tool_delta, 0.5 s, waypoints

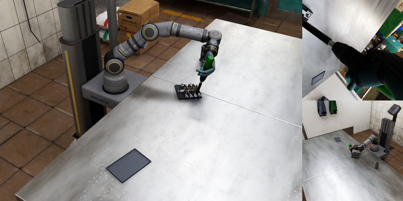R 224 789 1233, -81 23 -55, 59 31 -75, 0, tips 12 51 97, 18 42 99, 4 28 99. Base. Camera 949, 1 61 79, 100 -1 0

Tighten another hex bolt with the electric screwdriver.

R502496498499497504500t503515491i499494498m499498498 B500500500
